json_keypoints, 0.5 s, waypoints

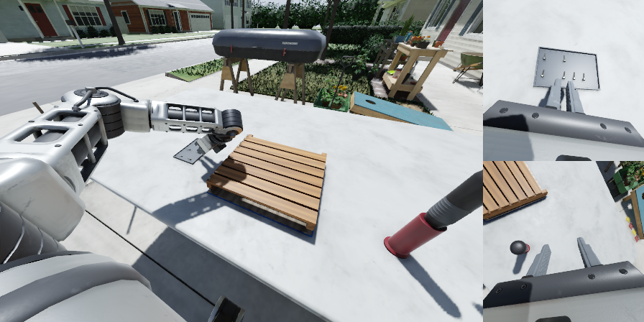R 490 -245 301, 56 26 -79, 82 -31 48, 52. L 486 403 35, 8 69 -72, 99 -12 0, 11. Base. Head 28 40. Camera 115 40 398, 68 36 -64, 47 -88 0
{"right": {"points": [422.5, -276.7, 395.4, 460.2, -234.0, 283.7, 519.4, -256.3, 318.6]}, "left": {"points": [476.3, 321.0, 121.5, 501.7, 401.6, 34.9, 470.5, 405.3, 34.8]}, "base": [0.0, 0.0, 0.000], "head": [0.489, 0.700]}

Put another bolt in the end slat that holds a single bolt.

{"right": {"points": [422.4, -276.8, 395.0, 460.2, -234.1, 283.4, 519.3, -256.5, 318.2]}, "left": {"points": [479.6, 348.2, 106.7, 505.1, 428.8, 20.2, 474.0, 432.5, 20.1]}, "head": [0.487, 0.700]}
